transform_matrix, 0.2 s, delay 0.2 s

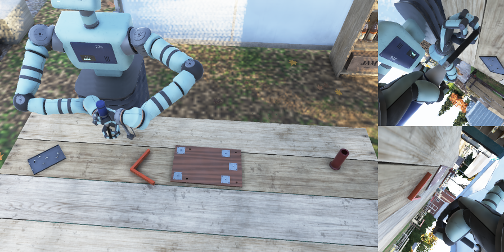R 459 123 884, 97 15 -21, -14 99 4, 0, tips 15 34 90, 16 44 92, 6 37 58. L 476 76 1025, 42 -90 -9, 90 41 12, 0, tips 31 -55 85, 16 -29 60, 4 -28 60. Base. Camera 1201 517 1905, -63 -5 -77, -7 100 0
right matrix: -0.211 -0.142 0.967 0.459 0.014 0.989 0.148 0.123 -0.977 0.045 -0.207 0.884; gripper: 0.000; thumb: 0.015 0.034 0.090; index: 0.016 0.044 0.092; middle: 0.006 0.037 0.058
left matrix: 0.076 0.903 0.422 0.476 0.132 0.410 -0.902 0.076 -0.988 0.124 -0.088 1.025; gripper: 0.000; thumb: 0.031 -0.055 0.085; index: 0.016 -0.029 0.060; middle: 0.004 -0.028 0.060
base: 0.000 0.000 0.000

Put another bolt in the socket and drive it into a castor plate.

right matrix: -0.211 -0.142 0.967 0.459 0.014 0.989 0.148 0.125 -0.977 0.045 -0.207 0.885; thumb: 0.014 0.035 0.090; index: 0.016 0.042 0.090; middle: 0.006 0.037 0.057
left matrix: 0.072 0.903 0.423 0.476 0.140 0.411 -0.901 0.077 -0.988 0.124 -0.097 1.025; thumb: 0.028 -0.062 0.081; index: 0.017 -0.037 0.043; middle: 0.004 -0.037 0.047
